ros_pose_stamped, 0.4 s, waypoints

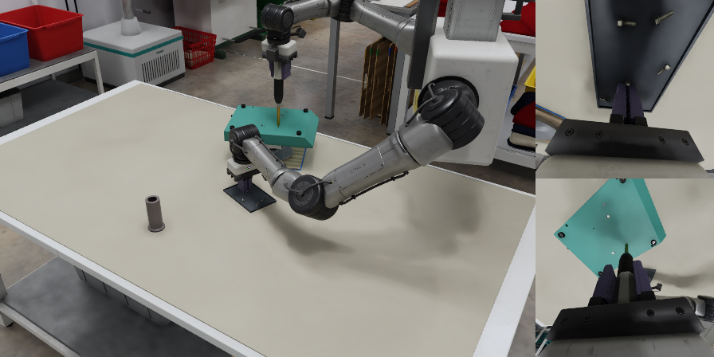R 489 -221 313, -4 -10 -99, -93 38 0, 28. L 564 -12 16, 4 -5 -100, 70 71 0, 2. Base. Camera 228 1299 899, 17 -83 -53, -98 -19 -1
right_pose: {position: {x: 0.4895, y: -0.2214, z: 0.3125}, orientation: {x: 0.557, y: -0.829, z: 0.030, w: 0.047}}
right_gripper: {position: 0.0279}
left_pose: {position: {x: 0.5642, y: -0.0122, z: 0.0164}, orientation: {x: 0.380, y: 0.925, z: -0.013, w: 0.030}}
left_gripper: {position: 0.0025}
base: {forward: 0.0000, left: 0.0000, turn_left: 0.000}

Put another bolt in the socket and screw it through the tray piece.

right_pose: {position: {x: 0.4900, y: -0.2215, z: 0.3061}, orientation: {x: 0.557, y: -0.829, z: 0.029, w: 0.048}}
right_gripper: {position: 0.0001}
left_pose: {position: {x: 0.5642, y: -0.0122, z: 0.0157}, orientation: {x: 0.380, y: 0.924, z: -0.014, w: 0.030}}
left_gripper: {position: 0.0056}
